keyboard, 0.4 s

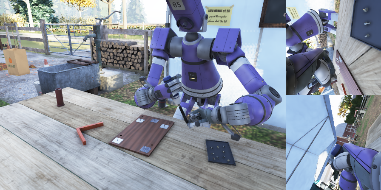R 166 211 753, 89 -46 4, -3 -15 -99, 0, tips 35 65 102, 20 38 67, 5 37 67, -10 34 61. L 180 404 727, -87 46 16, -22 -9 -97, 0, tips 18 -40 106, 19 -53 107, 7 -45 63, -10 -43 56. Base. Camera 498, 0 35 94, 100 0 0

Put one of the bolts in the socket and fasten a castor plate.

R> index 0 0 1 L> a5 r4 ring 0 0 -1
